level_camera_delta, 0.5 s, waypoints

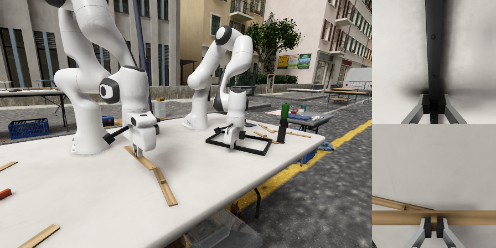R -164 254 587, 0 100 -1, -61 0 79, 7. L 250 334 874, 0 100 0, 54 0 84, 11. Camera 355, 0 25 97, 100 -2 0

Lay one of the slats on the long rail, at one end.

R500500500500500500493 L439478477501517499489
